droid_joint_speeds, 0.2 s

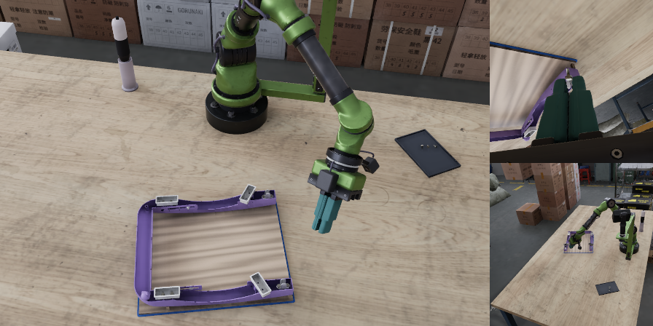R joints -25 32 23 98 -73 58 101, 443 260 123, 53 -16 -83, 53 83 18, 6. Camera 1114 230 961, -69 -13 -71, -18 98 0

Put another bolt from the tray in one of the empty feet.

[0.00, 0.17, -0.33, -0.21, -0.25, 0.10, 0.20, 0.94]
